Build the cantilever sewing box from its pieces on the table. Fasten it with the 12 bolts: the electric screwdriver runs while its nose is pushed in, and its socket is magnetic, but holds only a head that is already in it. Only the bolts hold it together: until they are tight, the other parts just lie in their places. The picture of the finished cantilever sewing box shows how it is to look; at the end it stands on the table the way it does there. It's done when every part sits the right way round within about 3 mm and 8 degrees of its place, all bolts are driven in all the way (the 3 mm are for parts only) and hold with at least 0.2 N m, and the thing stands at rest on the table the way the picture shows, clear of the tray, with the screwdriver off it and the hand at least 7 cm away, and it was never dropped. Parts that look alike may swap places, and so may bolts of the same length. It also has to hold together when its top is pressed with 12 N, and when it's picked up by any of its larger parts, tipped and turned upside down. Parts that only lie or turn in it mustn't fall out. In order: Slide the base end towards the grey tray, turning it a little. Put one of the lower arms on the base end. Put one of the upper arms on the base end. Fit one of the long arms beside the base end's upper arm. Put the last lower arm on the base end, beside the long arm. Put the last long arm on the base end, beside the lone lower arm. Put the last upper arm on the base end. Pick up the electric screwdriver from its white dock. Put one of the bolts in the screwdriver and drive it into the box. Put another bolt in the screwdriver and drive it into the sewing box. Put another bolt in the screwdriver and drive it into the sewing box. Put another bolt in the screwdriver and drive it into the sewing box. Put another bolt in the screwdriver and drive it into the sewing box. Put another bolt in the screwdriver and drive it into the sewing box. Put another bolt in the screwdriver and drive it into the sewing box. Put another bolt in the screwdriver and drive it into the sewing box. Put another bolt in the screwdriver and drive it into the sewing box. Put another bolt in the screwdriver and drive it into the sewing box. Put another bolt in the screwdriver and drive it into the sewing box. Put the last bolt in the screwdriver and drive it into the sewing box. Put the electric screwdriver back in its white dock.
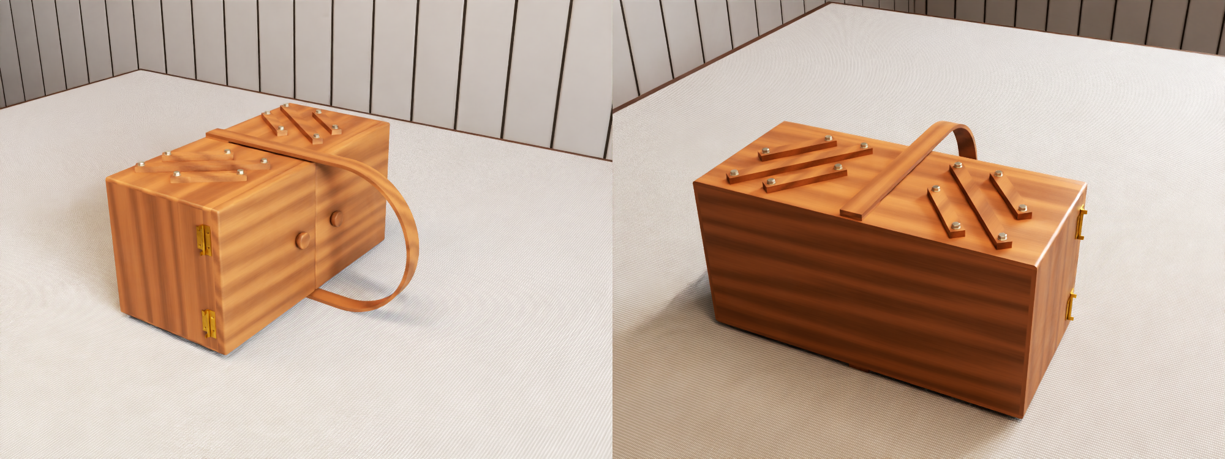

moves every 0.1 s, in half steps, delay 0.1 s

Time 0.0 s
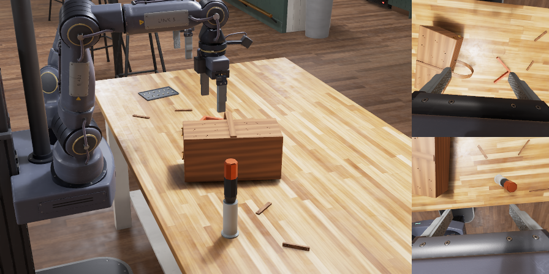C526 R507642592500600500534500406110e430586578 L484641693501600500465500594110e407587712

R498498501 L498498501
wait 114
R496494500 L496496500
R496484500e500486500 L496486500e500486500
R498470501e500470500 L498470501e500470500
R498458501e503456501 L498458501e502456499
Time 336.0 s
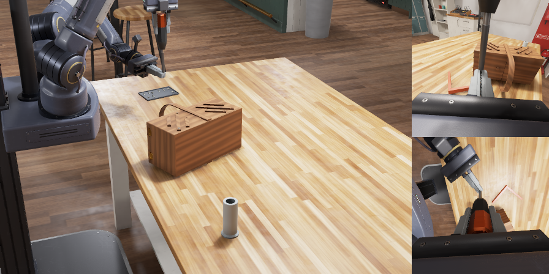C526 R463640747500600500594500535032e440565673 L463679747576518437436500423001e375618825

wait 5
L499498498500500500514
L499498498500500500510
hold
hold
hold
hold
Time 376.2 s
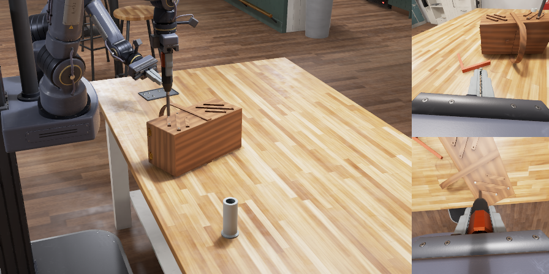C526 R472651674500600499535500406032e419554630 L461690758573531439433512426002e377609822

R499508498 L509464441472496494500
L505476461
R498508496 L500488479
L499496494500500500500
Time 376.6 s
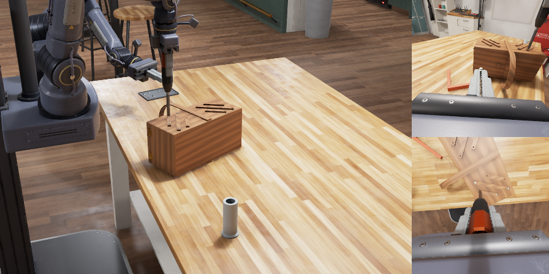C526 R472651674500600499535500406032e420554630 L463683746576517437436500423002e377622825

hold
hold
hold
hold
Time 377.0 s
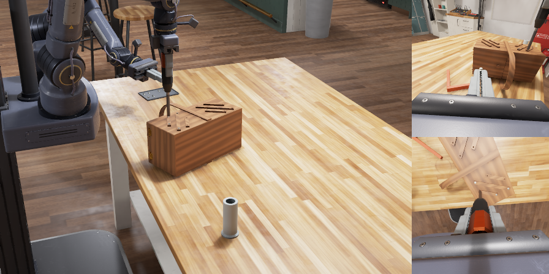C526 R472651674500600500535500406032e419554630 L463683746576517437436500423002e377622825

hold
hold
hold
hold
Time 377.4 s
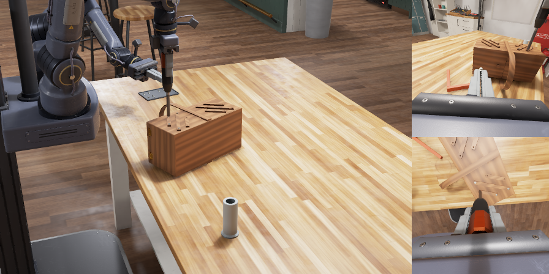C526 R472651674500600500535500406032e419554630 L463683746576518437436500423002e377622825

hold
hold
hold
hold
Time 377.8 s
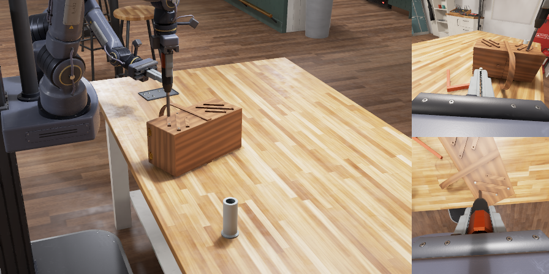C526 R472651673500600500535500406032e419554630 L463683746576518437436500423002e377622825

hold
hold
hold
hold
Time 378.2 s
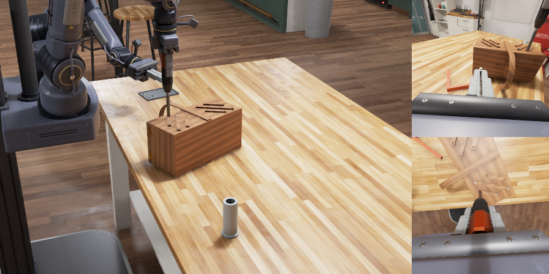C526 R472651673500600500535500406032e419554630 L463683746576518437436500423002e377622825

hold
hold
hold
hold
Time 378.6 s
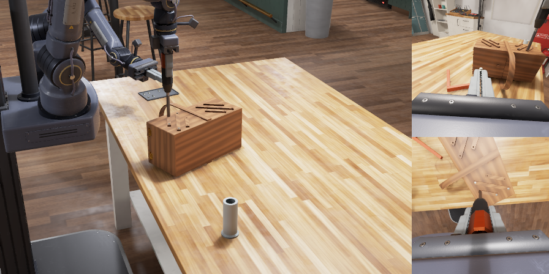C526 R472652673500600500535500406032e419554630 L463683746576518437436500423002e377622825

hold
hold
hold
hold
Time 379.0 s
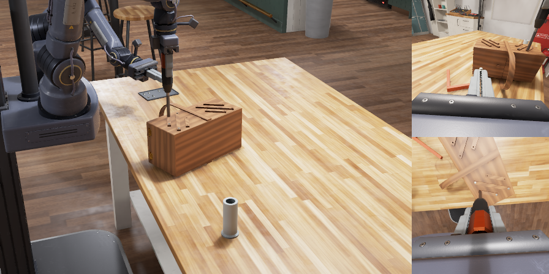C526 R472652673500600500535500406032e419554630 L463683746576518437436500423002e377622825

hold
hold
hold
hold
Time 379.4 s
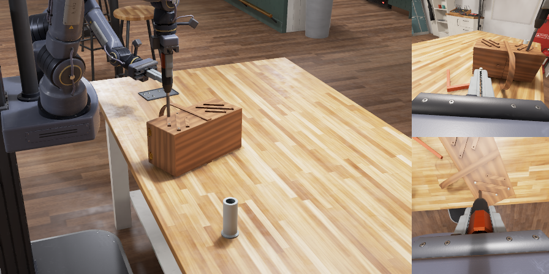C526 R472652673500600500535500406032e419554630 L463683746576518437436500423002e377622825

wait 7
R499502498
R497498499
R497498499500496500500
R497500499500490500500
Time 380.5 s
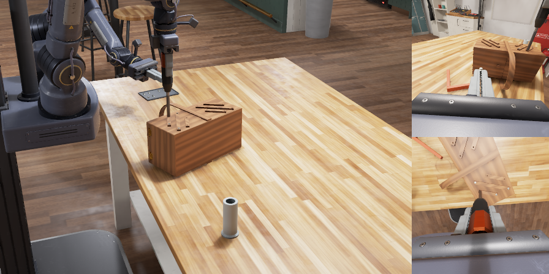C526 R472651674500600500535500406032e419554630 L463683746576518437436500423002e377622825

R497498499
R497492499
R497484499
R498472501
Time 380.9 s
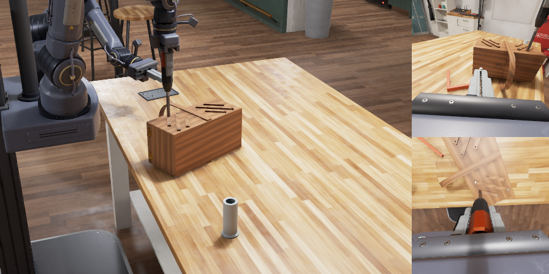C526 R472650674500600500539500408032e419554630 L463683746576518437436500423002e377622825

R498464517
R495460539
R490462566
R488468588502502499500
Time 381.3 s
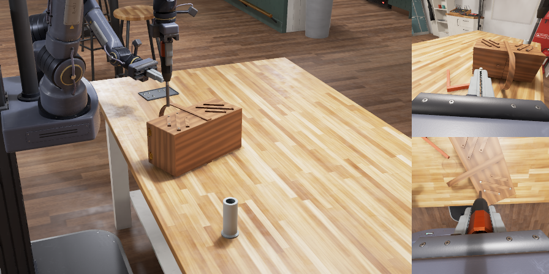C526 R471643680500600499539500408032e418554630 L463683746576518437436500423002e377622825

R486474598
R486478602500502500500
R487484600500502500500
R488486601502502499500
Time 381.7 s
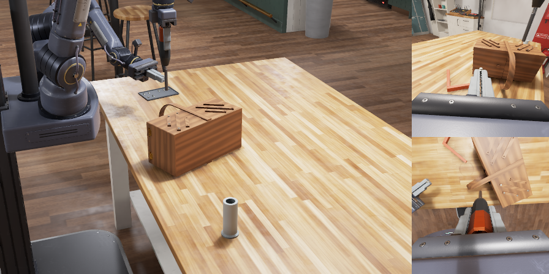C526 R469638702500600499537499407032e424554640 L463683746576518437436500423002e377622825

R487488600502502499500
R486492598502502499500
R486498598500502500500
R488500597500502500500
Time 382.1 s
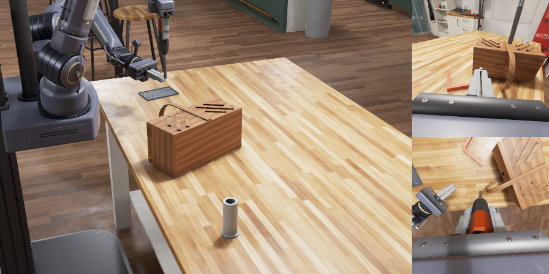C526 R466636724500600500536500407032e430556656 L463683746576518437436500423002e377622825

R488502588502502499500
R490506571
R491504543
R494502519
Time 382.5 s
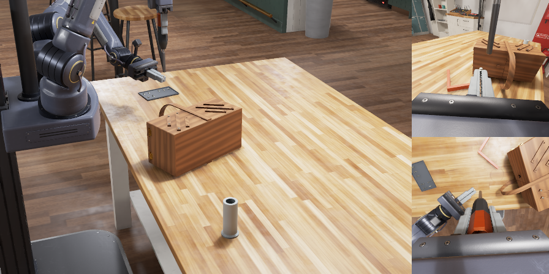C526 R464638743500600500535500406032e433561671 L463683747576517437436500423002e377622825

R496500509
R497502508
R497502508
R497500508
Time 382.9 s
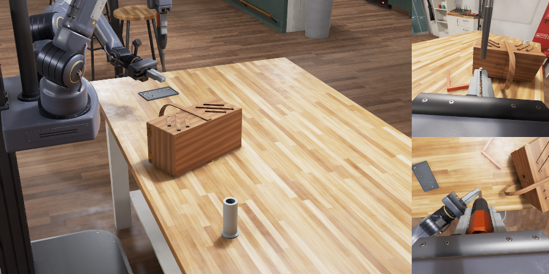C526 R463639746500600500535500406032e434562675 L463683746576518437436500423002e377622825

R498500505
hold
R498496496
hold
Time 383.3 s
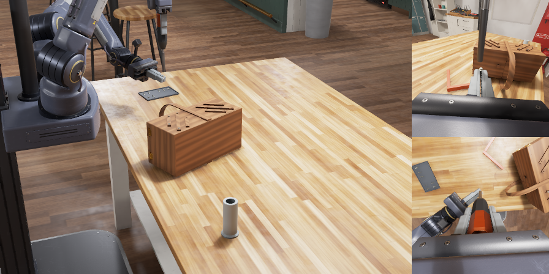C526 R463639748500600500535500406032e434563676 L463683747576517437436500423002e377622825

hold
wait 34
L499496498
L502490499
L502486499
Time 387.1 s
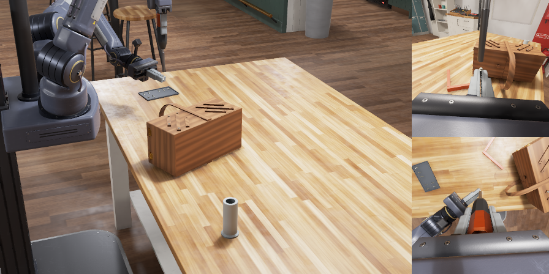C526 R463639747500600500535500406032e434563676 L463683747576518437436500423002e377621825

L502484499
L502484499
L502488499
L499492498
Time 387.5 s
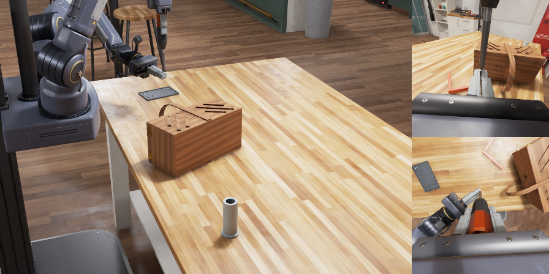C526 R463639747500600500535500406032e434563676 L464680747576518437436500423002e377618825

L499494498
L498494496
hold
hold
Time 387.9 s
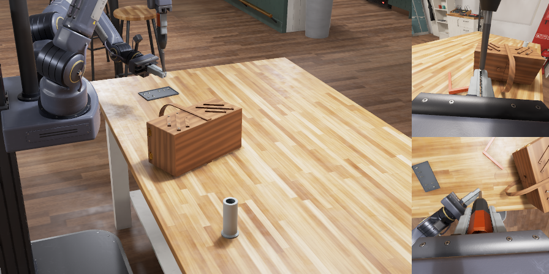C526 R463639747500600500535500406032e434563676 L464679747576518437436500423002e377617824

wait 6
R498500496500488500500
R498498496500472500500
R498498496500466500500
R498498496501466502500
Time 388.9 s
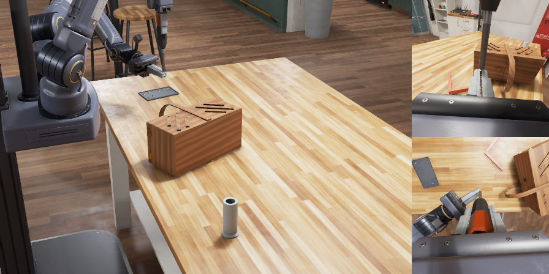C526 R463639747501600500544500410032e434563676 L464679747576518437436500423002e377617824

R499500498501466502500
R497498499500464500500
R499498498500464500500
R498498496500466500500
